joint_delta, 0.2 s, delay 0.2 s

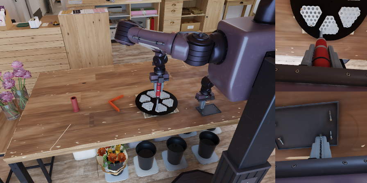R joints 26 19 -54 70 -64 -54 104, 410 -81 775, 0 1 -100, -7 100 1, 2. L joints 98 52 -124 110 -61 -5 -35, 417 249 966, 0 0 -100, -1 -100 0, 29. Torso joints 872. Base. Camera -520 563 1644, 80 -16 -58, -20 -98 -1

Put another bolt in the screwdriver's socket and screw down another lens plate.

R502507510529460493524498 L497499500498502499499471
